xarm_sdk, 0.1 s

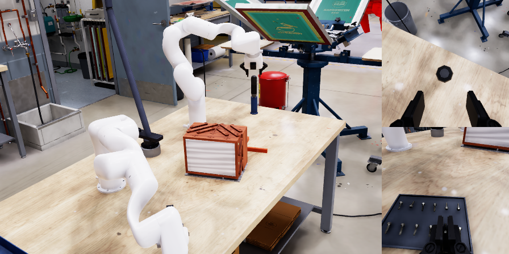R 526 -475 28, -60 65 -47, 73 68 0, 6. L 219 688 270, -22 45 -87, 90 44 0, 62. Camera 1299 -1315 907, -57 73 -39, 80 59 -7
right.set_servo_cartesian([526.4, -474.6, 28.1, -179.9, -62.0, 132.9])
right.set_gripper_position(57)
left.set_servo_cartesian([219.1, 687.8, 269.6, -179.8, -30.0, 115.8])
left.set_gripper_position(596)

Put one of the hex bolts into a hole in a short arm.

right.set_servo_cartesian([526.4, -474.6, 31.6, -180.0, -61.9, 132.9])
right.set_gripper_position(0)
left.set_servo_cartesian([219.3, 687.6, 269.7, -179.8, -30.0, 115.8])
